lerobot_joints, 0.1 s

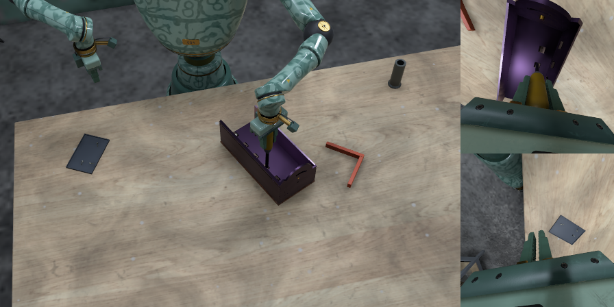R joints 63 72 -66 133 -138 111 -97, 339 -298 212, 0 1 -100, 87 50 0, 7. L joints 71 39 -67 78 107 -112 -65, 549 275 166, 0 0 -100, 69 -73 0, 30. Torso joints 356. Base. Camera 1641 265 1621, -58 -6 -81, -6 100 -3
{"right_j1.pos": 63.4, "right_j2.pos": 72.2, "right_j3.pos": -66.1, "right_j4.pos": 133.4, "right_j5.pos": -137.9, "right_j6.pos": 111.0, "right_j7.pos": -97.0, "right_grip.pos": 7, "left_j1.pos": 70.8, "left_j2.pos": 39.2, "left_j3.pos": -67.4, "left_j4.pos": 78.3, "left_j5.pos": 106.5, "left_j6.pos": -111.9, "left_j7.pos": -65.5, "left_grip.pos": 28, "t1.pos": 355.7, "forward.pos": 0.0, "left.pos": 0.0, "turn_left.pos": 0.0}

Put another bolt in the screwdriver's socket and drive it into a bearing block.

{"right_j1.pos": 63.5, "right_j2.pos": 72.1, "right_j3.pos": -66.1, "right_j4.pos": 133.3, "right_j5.pos": -138.0, "right_j6.pos": 111.1, "right_j7.pos": -97.1, "right_grip.pos": 8, "left_j1.pos": 70.3, "left_j2.pos": 39.1, "left_j3.pos": -67.3, "left_j4.pos": 78.1, "left_j5.pos": 106.0, "left_j6.pos": -111.3, "left_j7.pos": -65.9, "left_grip.pos": 0, "t1.pos": 355.5, "forward.pos": 0.0, "left.pos": -0.2, "turn_left.pos": 0.0}
